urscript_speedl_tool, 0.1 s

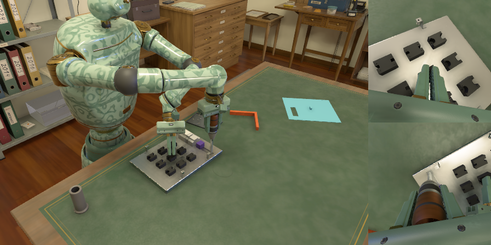R 104 626 876, 1 100 -1, -88 0 -47, 38. L -53 726 849, 3 73 -68, -100 0 -5, 5. Base. Camera 775, 0 57 82, 100 1 0

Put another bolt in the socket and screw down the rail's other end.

speedl(in_tool([0.000, 0.000, 0.000, 0.00, 0.00, 0.00]), a=5) # right
rq_move(191) # right
speedl(in_tool([0.000, 0.000, 0.000, 0.00, 0.00, 0.00]), a=5) # left
rq_move(238) # left
set_base([0.000, 0.000, 0.00])
